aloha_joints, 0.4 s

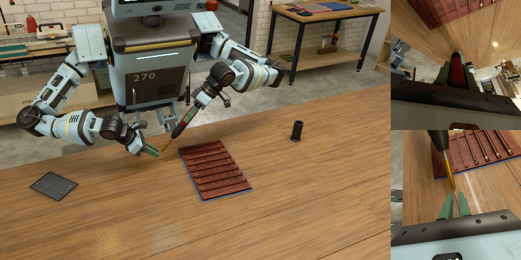R joints 62 51 -56 124 -102 56 -30, 394 -93 827, 5 71 -70, 100 -8 0, 15. L joints 96 41 -66 122 -87 70 -49, 405 38 963, -6 -61 -79, 83 -47 30, 30. Torso joints 400. Base. Camera 1350 -306 1604, -76 30 -57, 36 93 1
[1.682, 0.708, -1.158, 2.131, -1.512, 1.224, -0.851, 0.28, 1.083, 0.890, -0.969, 2.165, -1.780, 0.984, -0.524, 0.13, 0.400, 0.000, 0.000, 0.000]

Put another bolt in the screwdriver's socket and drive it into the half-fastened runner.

[1.749, 0.682, -1.176, 2.087, -1.504, 1.321, -0.824, 0.00, 1.084, 1.005, -0.917, 2.202, -1.712, 1.040, -0.349, 0.09, 0.400, 0.000, 0.000, 0.000]
